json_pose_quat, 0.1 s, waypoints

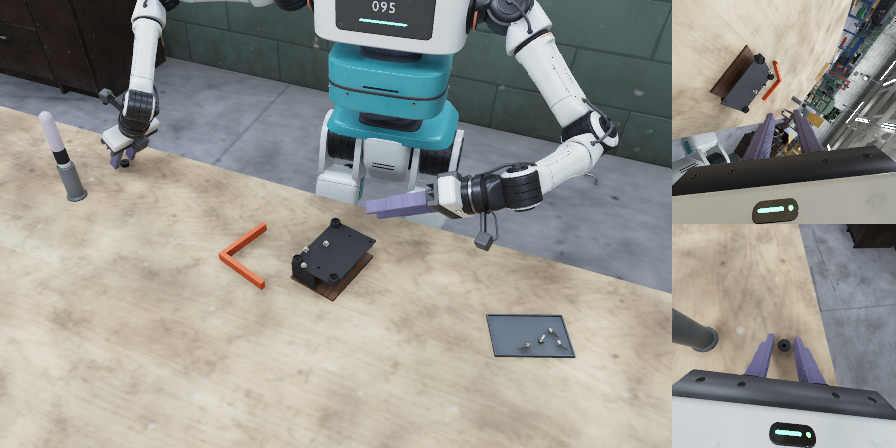R 282 -634 20, -21 -53 -82, -93 37 0, 36. L 482 81 201, 1 -91 -41, 63 -31 71, 36. Base. Camera 1271 244 918, -70 -22 -68, -29 96 -1
{"right": {"position": [0.282, -0.634, 0.020], "rotation": [0.250, 0.537, -0.788, 0.168], "gripper": 0.036}, "left": {"position": [0.482, 0.081, 0.201], "rotation": [0.514, 0.789, 0.284, -0.181], "gripper": 0.036}, "base": [0.000, 0.000, 0.000]}

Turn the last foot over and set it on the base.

{"right": {"position": [0.282, -0.634, 0.022], "rotation": [0.249, 0.538, -0.788, 0.167], "gripper": 0.000}, "left": {"position": [0.483, 0.082, 0.201], "rotation": [0.514, 0.789, 0.283, -0.179]}}
